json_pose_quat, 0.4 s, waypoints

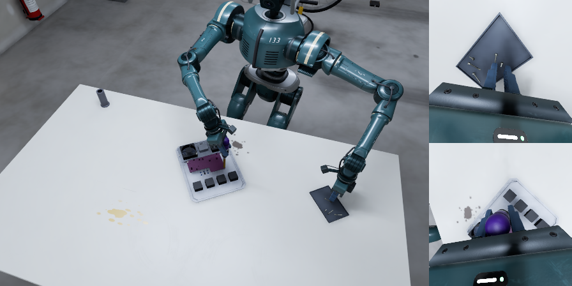R 524 106 157, -13 38 -92, 95 30 -1, 32. L 386 553 26, 14 0 -99, -99 1 -14, 16. Base. Camera 1160 492 1136, -51 -36 -78, -58 82 0
{"right": {"position": [0.524, 0.106, 0.157], "rotation": [0.168, -0.578, -0.790, -0.118], "gripper": 0.032}, "left": {"position": [0.386, 0.553, 0.026], "rotation": [0.051, -0.702, 0.709, -0.052], "gripper": 0.016}, "base": [0.000, 0.000, 0.000]}

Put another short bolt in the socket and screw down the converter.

{"right": {"position": [0.520, 0.104, 0.162], "rotation": [0.167, -0.577, -0.790, -0.122], "gripper": 0.000}, "left": {"position": [0.385, 0.551, 0.032], "rotation": [0.053, -0.702, 0.709, -0.052]}}
